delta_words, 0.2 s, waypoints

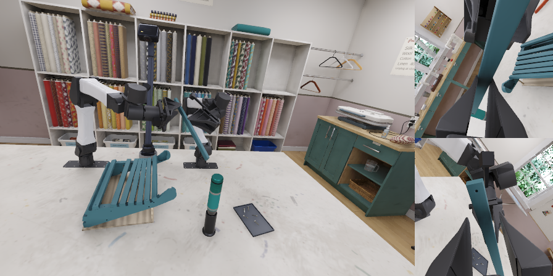R -106 187 760, 87 12 47, 33 -86 -39, 44. L -51 223 726, -53 18 -83, -32 86 40, 18. Camera 556, 4 37 93, 99 -11 0

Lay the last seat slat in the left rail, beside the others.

R right 2 up 1 tipaway 0 L right 0 tipaway 0 close 10
